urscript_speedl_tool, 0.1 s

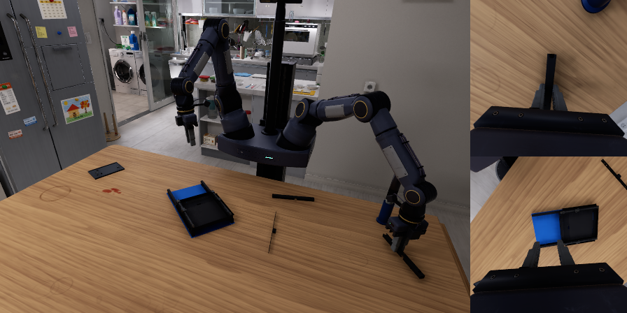R -170 466 1035, 11 99 -6, 44 -10 -89, 35. L 575 692 693, 0 100 0, 99 0 14, 15. Base. Camera 723, 1 46 89, 100 -3 0

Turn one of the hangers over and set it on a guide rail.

speedl(in_tool([0.035, 0.104, 0.057, -1.02, 0.62, -0.55]), a=5) # right
rq_move(175) # right
speedl(in_tool([0.033, -0.031, -0.149, 0.12, -0.03, 0.08]), a=5) # left
rq_move(255) # left
set_base([0.000, 0.000, 0.00])
